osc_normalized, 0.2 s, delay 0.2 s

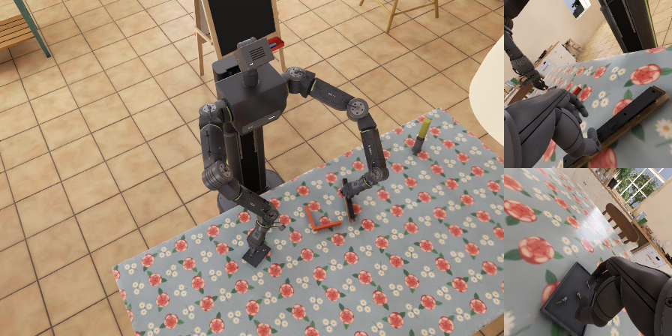R 528 -266 793, -3 -3 -100, 38 -92 1, 12, tips 14 22 91, 14 57 92, 5 36 62, -8 34 56, -18 33 50. L 522 227 822, -2 -5 -100, 45 89 -5, 12, tips 14 -22 91, 14 -57 92, 5 -36 63, -8 -34 55, -18 -33 50. Base. Camera 1315 -608 2513, -55 25 -80, 49 87 -6

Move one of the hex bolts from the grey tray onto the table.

[-0.022, -0.002, 0.006, -0.010, -0.013, -0.072, 0.70, 0.000, 0.000, 0.000, 0.000, 0.000, 0.000, 0.000, 0.000, 0.000, 0.000, 0.000, 0.000, 0.000, 0.000, 0.000, 0.000, 0.000, 0.000, 0.000, 0.000, 0.000, 0.71, 0.000, 0.000, 0.000, 0.000, 0.000, 0.000, 0.000, 0.000, 0.000, 0.000, 0.000, 0.000, 0.000, 0.000, 0.000, 0.000, 0.000, 0.000]
